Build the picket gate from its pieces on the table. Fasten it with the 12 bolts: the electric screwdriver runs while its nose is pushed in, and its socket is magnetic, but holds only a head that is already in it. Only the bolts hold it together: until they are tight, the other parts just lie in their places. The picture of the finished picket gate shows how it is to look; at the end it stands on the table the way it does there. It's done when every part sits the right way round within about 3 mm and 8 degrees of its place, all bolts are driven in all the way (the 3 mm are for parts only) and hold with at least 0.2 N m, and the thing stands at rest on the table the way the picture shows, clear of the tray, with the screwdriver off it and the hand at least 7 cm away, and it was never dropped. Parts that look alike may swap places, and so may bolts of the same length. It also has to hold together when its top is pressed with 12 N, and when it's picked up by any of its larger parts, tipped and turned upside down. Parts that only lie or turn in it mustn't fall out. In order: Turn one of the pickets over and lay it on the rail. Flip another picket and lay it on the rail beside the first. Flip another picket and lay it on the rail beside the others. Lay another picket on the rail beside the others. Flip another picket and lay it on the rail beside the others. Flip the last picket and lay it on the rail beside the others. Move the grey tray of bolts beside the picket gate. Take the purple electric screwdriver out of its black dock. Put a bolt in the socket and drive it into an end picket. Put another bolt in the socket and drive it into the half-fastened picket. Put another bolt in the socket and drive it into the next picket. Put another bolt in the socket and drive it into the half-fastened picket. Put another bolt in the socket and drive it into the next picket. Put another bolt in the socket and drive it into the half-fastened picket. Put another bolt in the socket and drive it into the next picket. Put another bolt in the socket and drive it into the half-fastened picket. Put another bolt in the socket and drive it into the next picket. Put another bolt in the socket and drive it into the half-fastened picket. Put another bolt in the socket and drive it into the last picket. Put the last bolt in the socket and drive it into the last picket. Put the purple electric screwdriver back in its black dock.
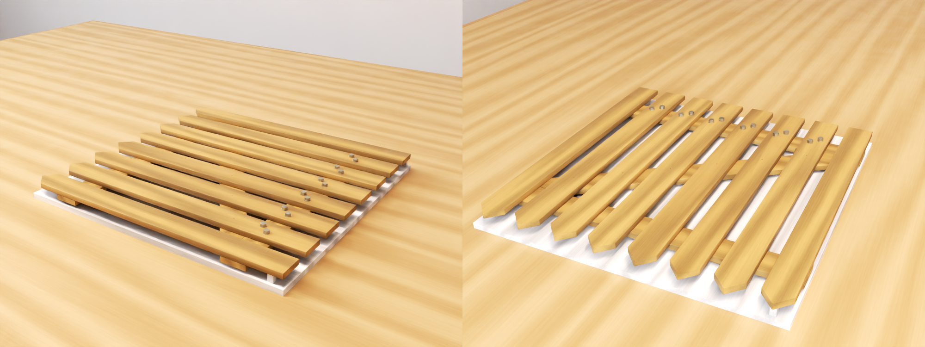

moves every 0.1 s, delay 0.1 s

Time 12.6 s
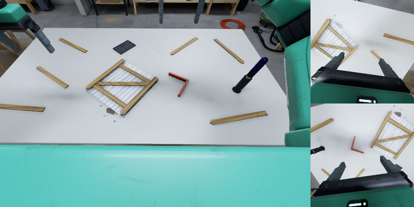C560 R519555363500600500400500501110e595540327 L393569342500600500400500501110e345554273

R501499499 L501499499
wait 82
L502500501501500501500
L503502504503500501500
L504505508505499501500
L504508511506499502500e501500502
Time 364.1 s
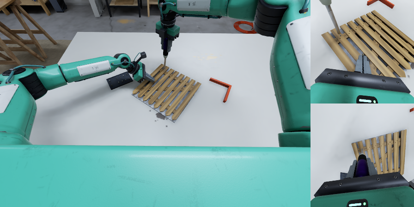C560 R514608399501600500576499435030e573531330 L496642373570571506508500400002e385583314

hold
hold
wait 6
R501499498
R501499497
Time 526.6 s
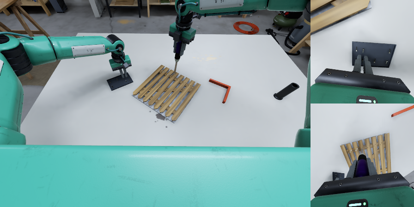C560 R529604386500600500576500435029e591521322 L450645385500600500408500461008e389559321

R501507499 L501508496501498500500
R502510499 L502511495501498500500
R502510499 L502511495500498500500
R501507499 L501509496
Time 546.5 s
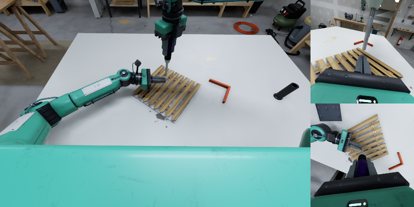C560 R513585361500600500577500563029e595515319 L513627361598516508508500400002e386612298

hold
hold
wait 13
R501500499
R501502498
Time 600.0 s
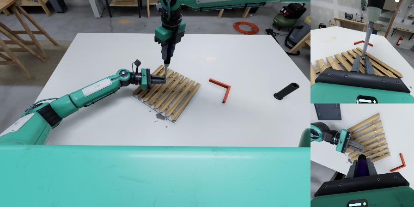C560 R512590360500600500577500563029e594516319 L513627361598516508508500400015e386613298

R501498499 L483496499500500502500
R503499500500502500500 L476497501501500506494
R506500502500507500500 L473501503501501512500
R509502506500514500500 L473505506502502519500
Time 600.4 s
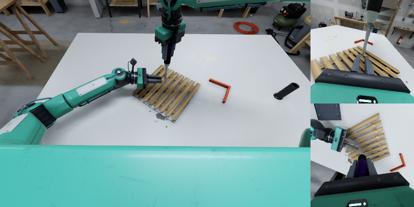C560 R513590361500600500578500563029e595516319 L506626361598520508508501400008e381609296

R514504509500521500500 L474509510502502527500e486444525
R518506512500527500500 L473511513503502532500
R521506515501531500500 L473511514503503535500
R522507515501533499500 L472511514503505535500
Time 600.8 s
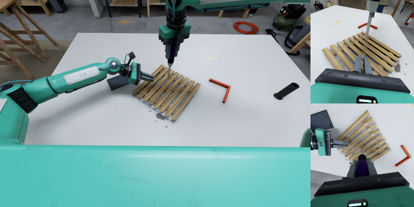C560 R518592364500600500592500538029e597516319 L495630365585552507504506400008e375588305

R521508514500533500500e502500500 L470510516504507534500
R520508515500533500500 L466510517505511532500
R520508515500533500500 L463509518506515531500
R521509515500533500500 L462510519506518529500
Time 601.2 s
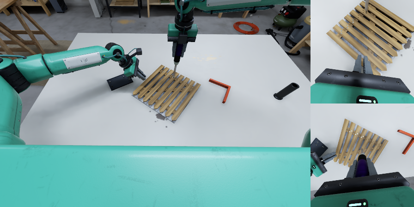C560 R526596371500600500600500491029e599516318 L482635372551586504490511401008e380571314

R521509515500532500500 L462510519505521527500
R519508514501528500500 L463510519503524525500
R514508510501522499500 L464510520502526521500e522490513
R509507506500516499500 L466509520502528515500
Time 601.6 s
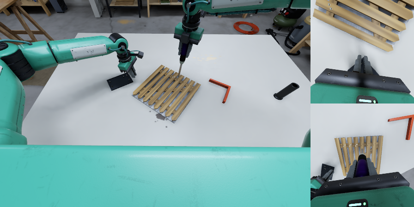C560 R535601378500600500585500448029e601518317 L465639380515599501458508409008e388563320

R504506503500509500500 L467508520501531509500
R501503501 L470507519500532504500
L473506517500530502500
L478505514500524500500
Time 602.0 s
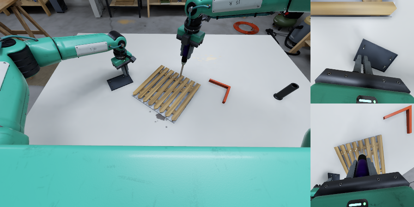C560 R537604380500600500576500435029e601519318 L451643389500600500423500436008e391562322

L485504510500517500500
L491502505501510500500
L497500501
hold
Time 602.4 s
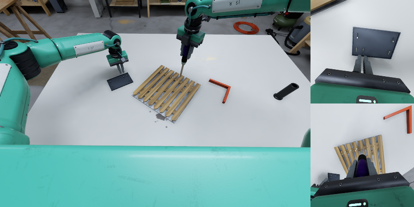C560 R537604380501600500576500435029e601519318 L444645394500600500409500458008e391564322

L501499499500500500500
hold
hold
hold
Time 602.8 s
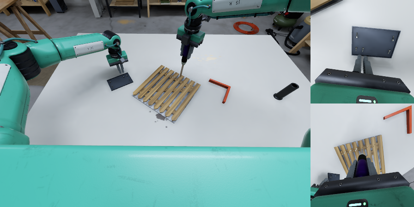C560 R537604380501600500576500435029e601519318 L444645394500600500409500459008e390564322

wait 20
R500499499
R500502498 L501502497500499500500
R500506498 L501506496500498500500
R501510499 L502510494500497500500
R501512499 L503512493500497500500
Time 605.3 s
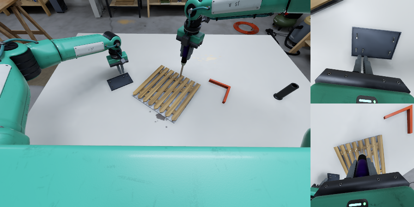C560 R537606380501600500576500435029e601520318 L444647394500600500409500458008e390565322

R501510499 L503512494
R500506499 L502509497
R501502499 L500505499
R501500498 L499503499
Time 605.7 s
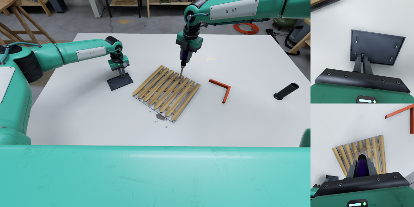C560 R538610380501600500576500435029e601522319 L445652392500600500411500455008e391567321

hold
L500501499
hold
hold
hold
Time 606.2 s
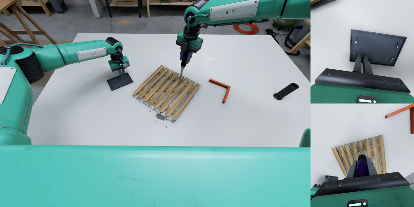C560 R538611380501600500576500435029e601522320 L445653392500600500411500455007e391568322

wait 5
R500499499 L500501499500500500503
L500500499500500500503
R500500499 L500500499500500500489
R500502499
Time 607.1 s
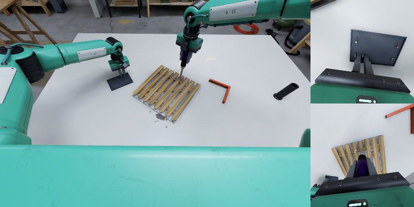C560 R538611380501600500576500435029e601522320 L445653392500600500411500455011e391568322

R500502498
R500501499
R500500499 L500498499
L500494499
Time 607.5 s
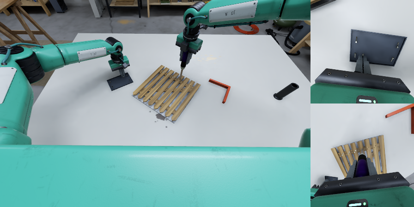C560 R538612380501600500576500435029e601523320 L445653392500600500411500455001e391568322

L500488499
L500483499
L501483498
L501490499
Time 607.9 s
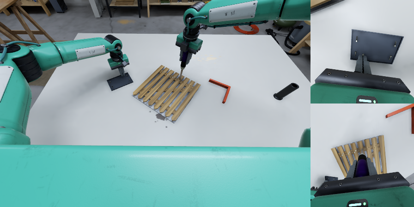C560 R538612380501600500576500435029e601523320 L445649392500600500410500455002e390566321

L500496499
L500499499
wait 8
L502499498500499499500
L507499496500499497500
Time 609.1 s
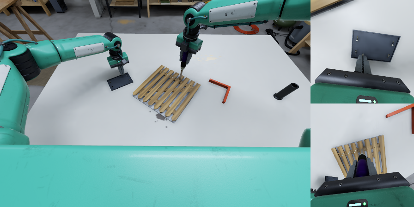C560 R538612380501600500576500435029e601523320 L445646392500600500411500455002e390565321

L515499492499498492500
L527498486497497486500
L537497481496495480500e494512495
L545496477494493476500
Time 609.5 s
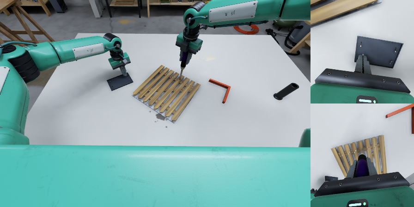C560 R538612380501600500576500435029e601523320 L452646389511599498412509453002e388567320

L550494475493491475500
L552494475491490477500
L551494475490488480500
L551495475489487483500
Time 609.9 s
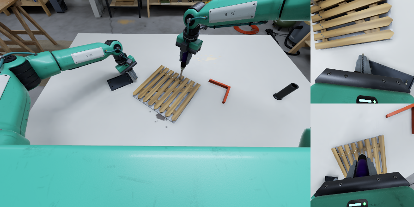C560 R538613380501600501576500435029e601523320 L471645380544590492426531441002e386574317

L549496475488486486500
L548496475486485489500e511514503
Re495501502 L547496475485484491500
L547497475484484494500
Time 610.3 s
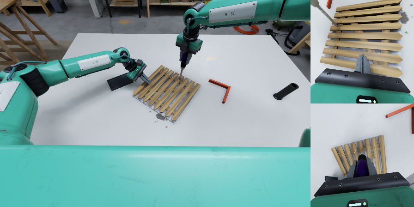C560 R538612380501600500576500435029e601523320 L492643370563577489447532422002e388581317

L545498476483483498500
L542499478483483501500
L537500479485484502500
L528503483489488502500
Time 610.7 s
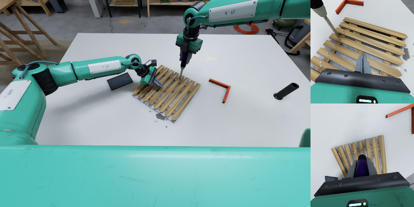C560 R538612380501600500576500435029e600522320 L511642360569571487469513406002e395582320

L519504488492492501500
L509503494496495501500
L502503498
hold
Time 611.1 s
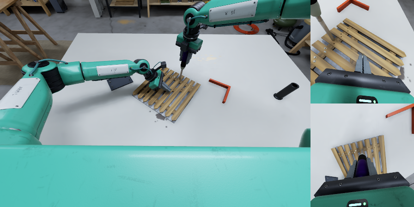C560 R538612380500600500576500435029e600522320 L520644355569571487482500402002e400582323

hold
L500499499
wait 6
R500501499 L500500499
R500502499 L500501499
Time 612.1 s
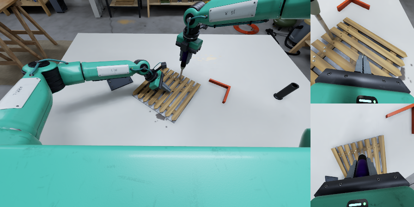C560 R538612380500600500576500435029e600522320 L520645355569571488482500402002e400582323

R500503499 L499503499
R500504499 L499504499
R500505499 L500504499
R500506499 L501503499
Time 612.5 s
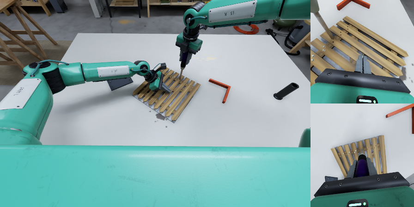C560 R538613380501600500576500435029e600522320 L519646356569571488482500402002e400583323

R500506498 L500503499
L500504499
hold
R500505499
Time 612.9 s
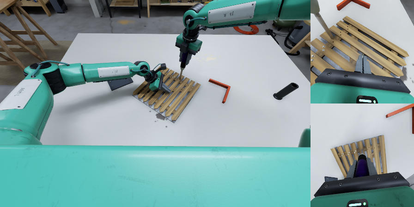C560 R538613381501600501576500435029e600523321 L520646356570571488482501402002e401584323

hold
R500506499
hold
hold
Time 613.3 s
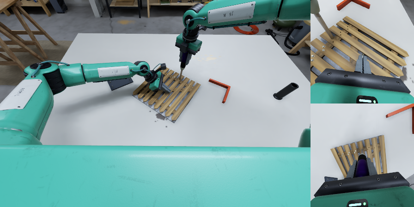C559 R538613381501600501576500435029e600523321 L520646356570571488482501402002e401584323

hold
hold
hold
R500506499
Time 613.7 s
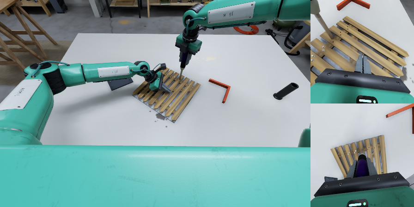C559 R538614381501600501576500435029e600523321 L520646356570571488482501402002e401584323

hold
hold
hold
hold
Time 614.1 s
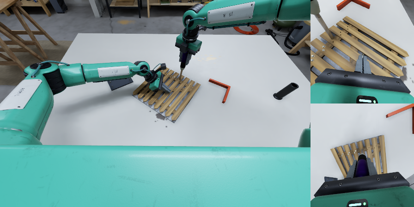C559 R538614381501600501576500435029e599523321 L520646356570571488482501402002e401584323

hold
R500506499
hold
hold
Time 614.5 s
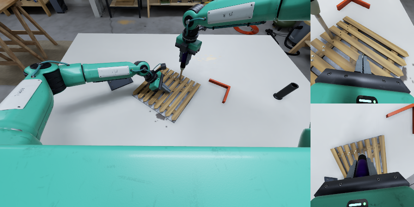C559 R538614381501600501576500435029e599523321 L520646356570571488482501402002e401584323

hold
hold
R500506498
hold
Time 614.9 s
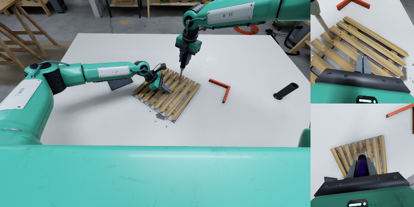C559 R538614381501600500576499435029e599523321 L520646356570571488482500402002e401584323

hold
R500506499
hold
R501506499
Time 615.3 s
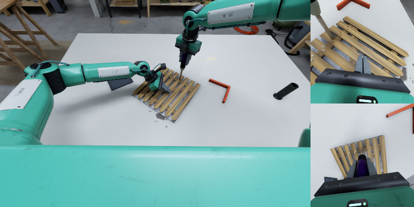C559 R538614381501600501576500435029e599523321 L520646356570571488482501402002e401584323

hold
hold
hold
R500506499
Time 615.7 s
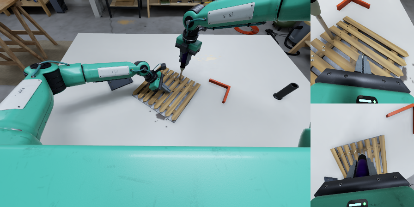C559 R538614381501600501576500435029e600523321 L520646356570571488482501402002e401584323

hold
hold
hold
hold
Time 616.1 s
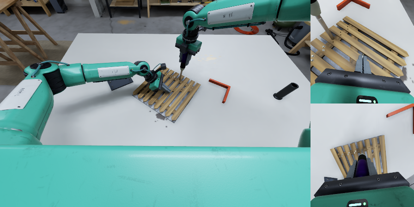C559 R538614381501600501576500435029e600523321 L520646356570571488482501402002e401584323

R501506499
hold
hold
hold
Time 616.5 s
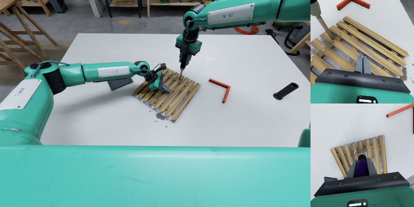C559 R538614381501600501577500436029e600524321 L520646356570571488482501402002e401584323

hold
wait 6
R500505499
R500504499500499500500
R500502499500497500500
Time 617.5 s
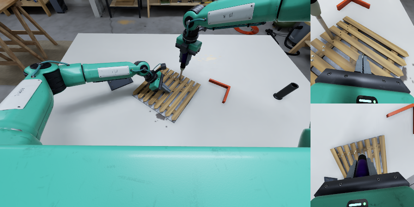C559 R538614381501600501576500435029e600524321 L520646356570571488482501402002e401584323

R500500499500496500500
R501498499500496500500
R501497499500497500500
R501494499500498500500
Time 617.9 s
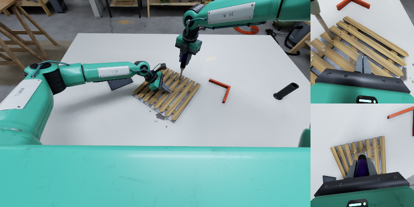C560 R538614381501600501579500439029e600523321 L520646356570571488482500402002e401584323

R500490499
R500486499
R499485499
R499489499
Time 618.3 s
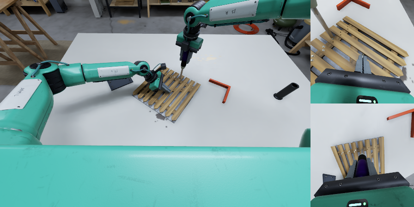C560 R538611380501600501580500440029e600522320 L520646356570571488482500402002e400584323

hold
R500498499
hold
hold
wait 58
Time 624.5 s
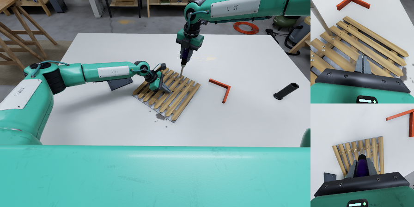C560 R538608380501600501580500440029e601521319 L520646356570571488482500402002e401584323

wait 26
R498496498500497500500 L500501499500500500500
R495493495500492500500 L499498499
R489487492500485500500 L498493501500498497500e495499498
R484482488500477500500 L497486502501496493500
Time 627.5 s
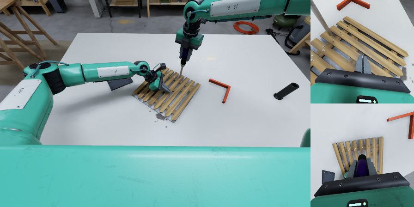C560 R536607379501600500585500447029e600520319 L519646355570570488483500402002e400584322

R479476484500471500500 L495480502501493486500
R476473481500467500500 L493476504500491481500
R475472480500465500500 L491474506499490476500
R475474481500465500500e491492500 L491474507499490474500
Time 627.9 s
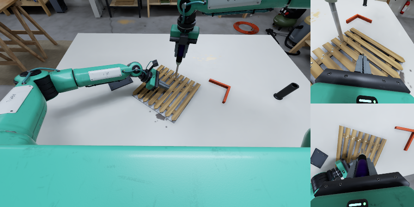C560 R527597373500600501599500488029e599518318 L517638358584554496494503400002e392588317

R476475481499465500500 L491477507499491475500
R477474481499464500500 L491479506499493478500
R479477482500467500500 L493484504499495484500
R481482484500471500500 L496489502499496489500
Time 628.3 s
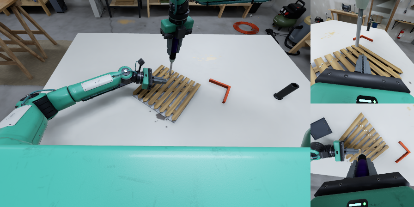C560 R519588366500600500595500533029e597514318 L514629360596527505505502400002e386605304

R486491488500478501500 L499494501500498494500
R492500492500486501500
R497505496500493500500
R499505498
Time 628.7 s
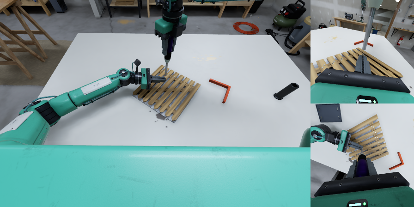C560 R512585361500600500578500563029e595514319 L513627361598517508508500400002e386611299

R500503499 L500499499500500500500
L500498499
hold
hold
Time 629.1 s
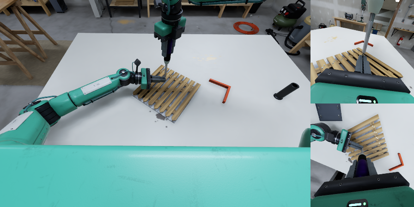C560 R512586361500600500577500564029e594515319 L513626361598517508508500400002e386611299

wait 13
R501500499
R501502499
R501504499
R500504499
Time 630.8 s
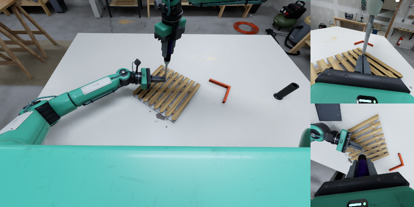C560 R512587361500600500577500563029e594515319 L513627361598517508508500400002e386610299

hold
R500500498
hold
hold
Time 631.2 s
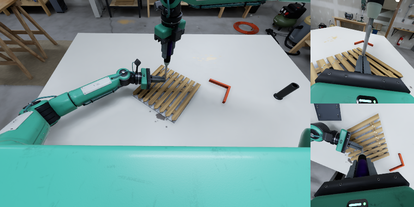C560 R512588361500600500577499563029e594516320 L513627361598517508508500400002e386610299

R501499499
hold
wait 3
R500499499500501500500
R500500499500507500500e497497500 L500498499500500499500
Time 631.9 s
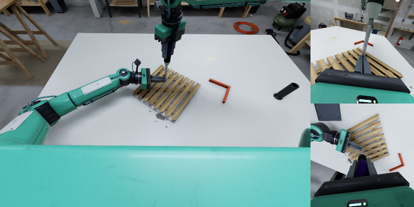C560 R512588361500600500577500563029e594516320 L513627361598517508508500400002e386610299

R500500499500515500500
R500500498500525500500
R500500498500534500500
R500499499500538500500
